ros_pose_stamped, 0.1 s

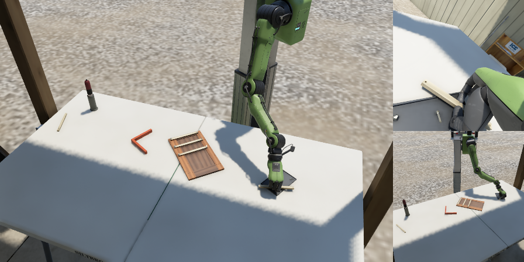R 488 -496 8, 3 -6 -100, 72 -69 6, 1, tips 18 34 106, 19 56 108, 6 44 64, -10 42 57. Base. Camera 1024 -1391 1197, -59 48 -65, 63 77 -1
pose: {position: {x: 0.4884, y: -0.4960, z: 0.0076}, orientation: {x: 0.918, y: 0.394, z: 0.005, w: 0.033}}
gripper: {position: 0.0010}
thumb: {thumb_x: 0.0180, thumb_y: 0.0341, thumb_z: 0.1062}
index: {index_x: 0.0189, index_y: 0.0559, index_z: 0.1075}
middle: {middle_x: 0.0063, middle_y: 0.0444, middle_z: 0.0645}
ring: {ring_x: -0.0101, ring_y: 0.0422, ring_z: 0.0569}
base: {forward: 0.0000, left: 0.0000, turn_left: 0.000}

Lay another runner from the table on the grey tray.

pose: {position: {x: 0.4893, y: -0.4968, z: 0.0064}, orientation: {x: 0.918, y: 0.395, z: 0.005, w: 0.032}}
gripper: {position: 0.0000}
thumb: {thumb_x: 0.0184, thumb_y: 0.0373, thumb_z: 0.1051}
index: {index_x: 0.0189, index_y: 0.0523, index_z: 0.1050}
middle: {middle_x: 0.0063, middle_y: 0.0444, middle_z: 0.0644}
ring: {ring_x: -0.0101, ring_y: 0.0422, ring_z: 0.0568}
base: {forward: 0.0001, left: 0.0000, turn_left: 0.000}
